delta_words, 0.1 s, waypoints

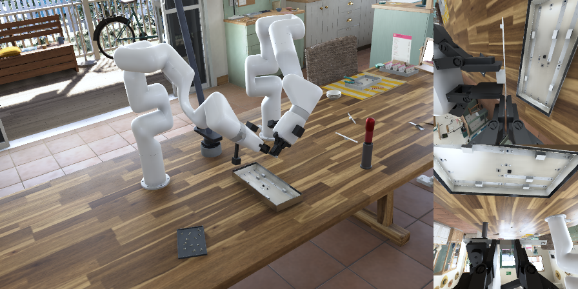R 110 720 1349, 60 67 44, -57 -2 82, 27. L 164 728 1330, -59 71 -39, 59 71 39, 2. Camera 920, -4 46 89, 100 8 0

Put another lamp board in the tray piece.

R down 1 tipaway 0 L right 0 tipaway 0 close 2
